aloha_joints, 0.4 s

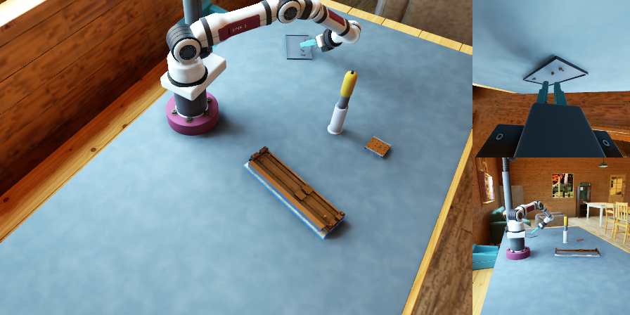R joints -53 75 51 21 92 29, 156 502 40, -71 29 -65, -41 -91 4, 11. Camera 606 -670 946, -33 51 -80, 84 55 0
[-0.922, 1.315, 0.882, 0.375, 1.610, 0.504, 0.14]

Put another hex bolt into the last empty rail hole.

[-0.913, 1.409, 0.743, 0.330, 1.725, 0.407, 0.14]
